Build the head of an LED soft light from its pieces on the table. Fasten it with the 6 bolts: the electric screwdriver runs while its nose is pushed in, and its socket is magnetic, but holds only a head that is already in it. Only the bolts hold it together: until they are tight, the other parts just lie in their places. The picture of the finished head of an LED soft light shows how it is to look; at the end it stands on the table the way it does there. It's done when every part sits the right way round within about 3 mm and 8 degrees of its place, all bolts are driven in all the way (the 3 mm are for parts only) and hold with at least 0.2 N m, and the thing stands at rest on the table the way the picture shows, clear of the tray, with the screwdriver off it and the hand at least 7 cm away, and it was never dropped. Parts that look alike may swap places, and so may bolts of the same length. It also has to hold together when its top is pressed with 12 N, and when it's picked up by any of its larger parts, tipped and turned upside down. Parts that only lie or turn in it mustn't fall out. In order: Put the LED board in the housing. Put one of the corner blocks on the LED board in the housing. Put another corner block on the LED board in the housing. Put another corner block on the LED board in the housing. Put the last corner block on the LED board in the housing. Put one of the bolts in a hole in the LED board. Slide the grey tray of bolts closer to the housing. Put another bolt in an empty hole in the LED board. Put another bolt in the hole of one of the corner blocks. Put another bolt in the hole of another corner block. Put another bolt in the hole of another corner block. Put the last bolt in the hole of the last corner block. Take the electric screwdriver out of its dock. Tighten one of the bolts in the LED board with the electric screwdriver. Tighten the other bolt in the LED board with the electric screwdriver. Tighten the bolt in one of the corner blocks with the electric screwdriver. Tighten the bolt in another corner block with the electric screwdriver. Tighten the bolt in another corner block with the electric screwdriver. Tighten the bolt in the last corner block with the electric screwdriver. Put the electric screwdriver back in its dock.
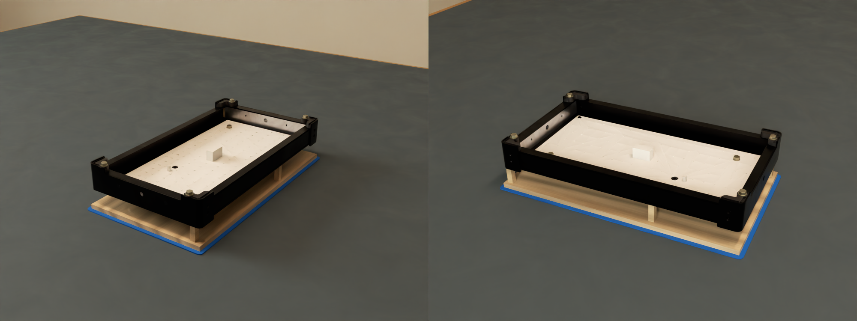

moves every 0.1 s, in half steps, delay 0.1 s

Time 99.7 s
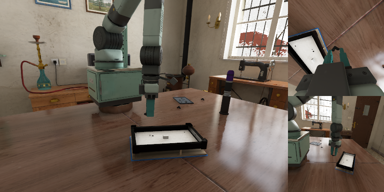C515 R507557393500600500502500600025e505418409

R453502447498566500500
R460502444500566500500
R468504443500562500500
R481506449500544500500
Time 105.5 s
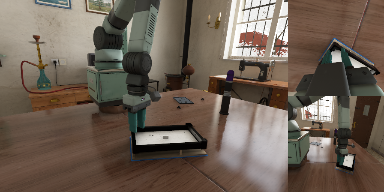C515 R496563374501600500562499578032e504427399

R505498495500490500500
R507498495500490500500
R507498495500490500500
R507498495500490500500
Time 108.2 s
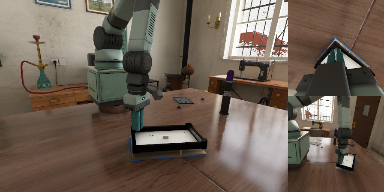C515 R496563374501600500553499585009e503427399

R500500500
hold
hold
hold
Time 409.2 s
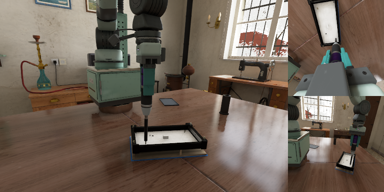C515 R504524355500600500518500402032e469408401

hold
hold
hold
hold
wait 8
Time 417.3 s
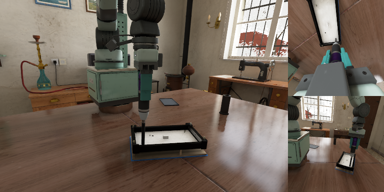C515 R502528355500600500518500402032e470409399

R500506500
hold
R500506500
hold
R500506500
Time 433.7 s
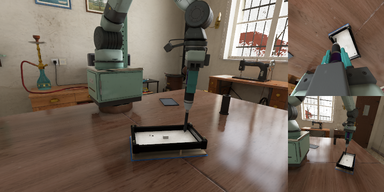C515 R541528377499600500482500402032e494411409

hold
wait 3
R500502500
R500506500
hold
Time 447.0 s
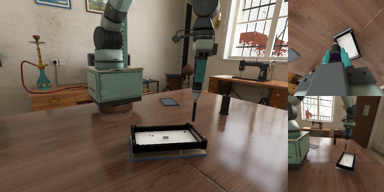C515 R549520381500600500482500402032e496409413

R496504501
hold
hold
hold
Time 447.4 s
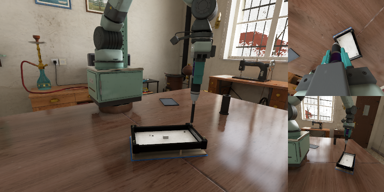C515 R548521382500600500482500402032e496409413

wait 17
R500498500500500502500
R500496500
hold
hold
hold
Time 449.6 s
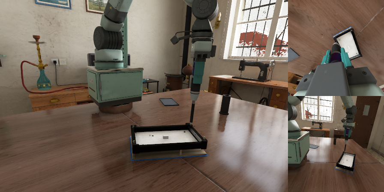C515 R548521382499600500482500402032e496409414

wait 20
R500500500
hold
R500500500
R500500500
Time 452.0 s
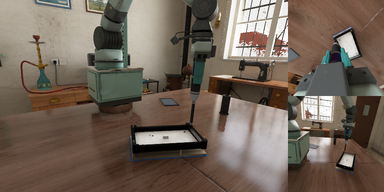C515 R548521382499600500482500402032e496409413

R500502500
hold
R500500502
R500500500
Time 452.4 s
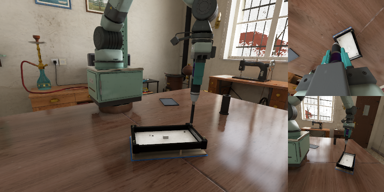C515 R548522382499600500482500402032e496409413

R500502500
hold
hold
hold
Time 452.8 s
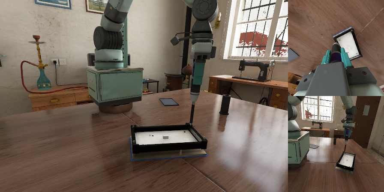C515 R548522382498600500482500402032e496409413

hold
hold
hold
hold
hold
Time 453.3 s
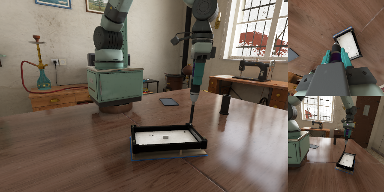C515 R548522382498600500482500402032e496409413

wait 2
R500500500498504500500
R500500500498516500500
R500500498500526500500
R500498498500532500500
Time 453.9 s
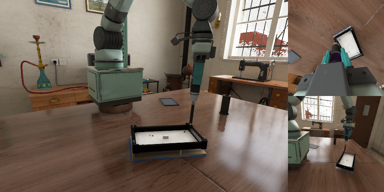C515 R548522382498600500475499403032e497409414

R500498498498534500500
R502500500498534500500
R500500498500530500500
R500500498500518500500
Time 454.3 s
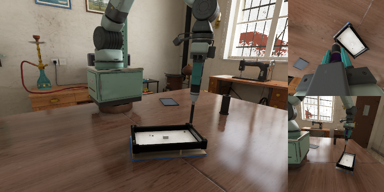C515 R548522382498600500452499412032e498409415

hold
R500498500
hold
hold
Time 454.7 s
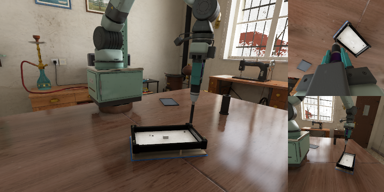C515 R548522381498600501448499415032e499409415

hold
hold
hold
hold
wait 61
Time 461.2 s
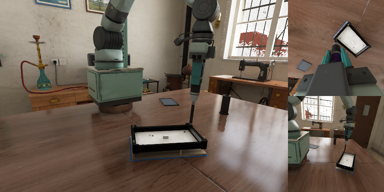C515 R548522381498600500448499415032e498409416

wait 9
R500492500
R500486500
R500482500
R502484498
R505490495498500498500
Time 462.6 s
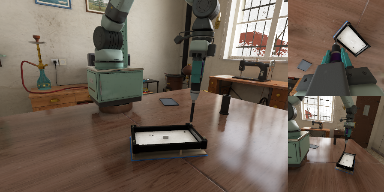C515 R548520381498600500448499415032e498408416

R505498493
R503500494500500498500
hold
hold
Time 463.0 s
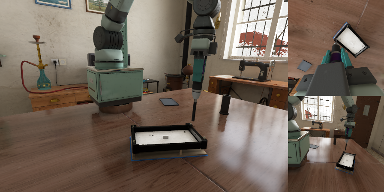C515 R549519380499600500448499415032e497408416

hold
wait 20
R495500503498500498500
R486504512493500493500
R475506519490500486500
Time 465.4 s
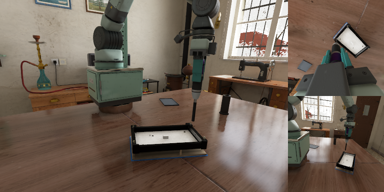C515 R549519381501600499448500415032e497408416

R472508522490500484500
R475506521492500489500
R486502510495500495500
hold
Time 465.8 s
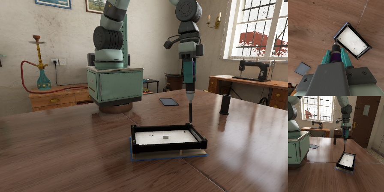C515 R543521385510599492448498415032e492403420

R500498500
hold
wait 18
R502498500
R504498499502500500500
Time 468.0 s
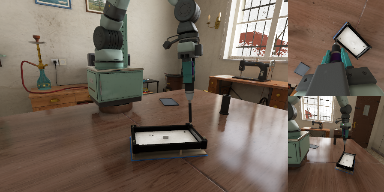C515 R543521385510599492448498415032e492403421

hold
hold
hold
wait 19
R500500500500500502500
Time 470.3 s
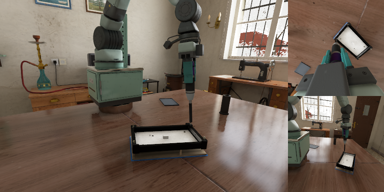C515 R544521385510599493448499415032e492403420

hold
R500498500
hold
hold
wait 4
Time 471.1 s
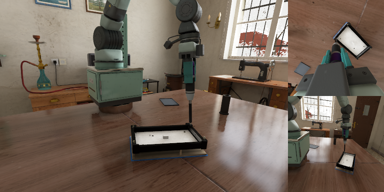C515 R544521385509599493448498415032e492403421

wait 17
R500500500
hold
R500502500
hold
R500500500
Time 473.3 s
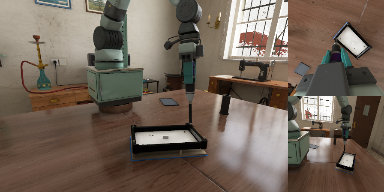C515 R544522385509599493448498415032e493404420

R500500500
hold
R500502500
hold
R500500500
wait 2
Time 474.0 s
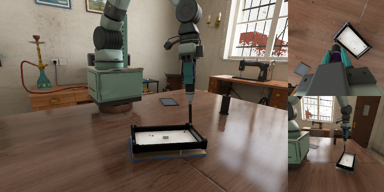C515 R544522385509599493448498415032e493404420

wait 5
R500500500500502500500
R502500502500514500500
R504500503500526502500
R503500505500532502500
R504500503500534500500
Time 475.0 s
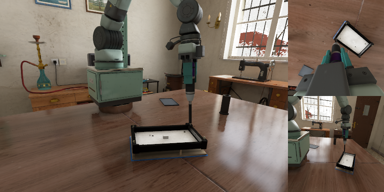C515 R544522385507599491437498422032e494404422

R504500503500534498500
R504498503500530500500
R502500502500520500500
hold
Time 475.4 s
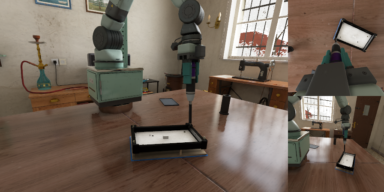C515 R545522386505599490421498438032e497404425

R500498500
hold
hold
hold
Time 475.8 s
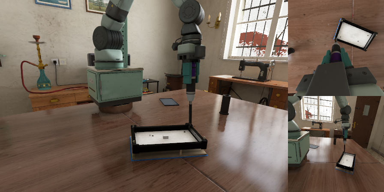C515 R545522386505599490420498440032e497404425

hold
hold
R503498494504500503500
R508500485509500505500
R513500480513500506500
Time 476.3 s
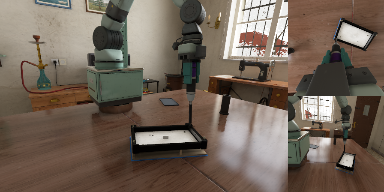C515 R545522385504600491420498439032e498404425

R513502480513502506500
R508502485511502506500
R503502492
hold
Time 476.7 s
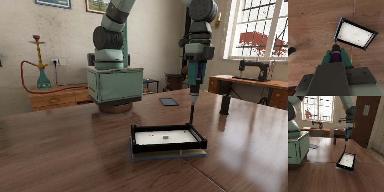C515 R548522381500600500420500440032e500409418

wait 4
R500504500
R500506500
R500506500
R500506500
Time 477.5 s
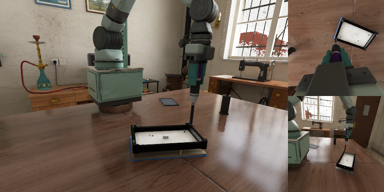C515 R548522381500600500420500440032e500409418

hold
R500506500
hold
R500508502
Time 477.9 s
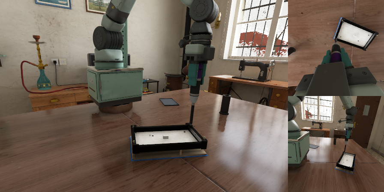C515 R548523381499600500420500440032e500409418

hold
hold
hold
R498506500
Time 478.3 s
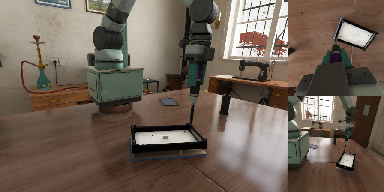C515 R548523381499600500420500440032e501409418

hold
hold
R500508500
hold
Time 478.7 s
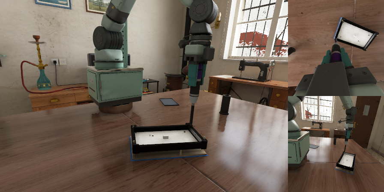C515 R548523381500600500420500440032e500409418

hold
hold
hold
hold
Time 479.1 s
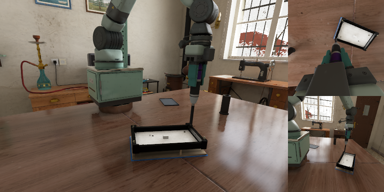C515 R548523381499600500420500440032e501409418

R500508502
hold
hold
R498506500
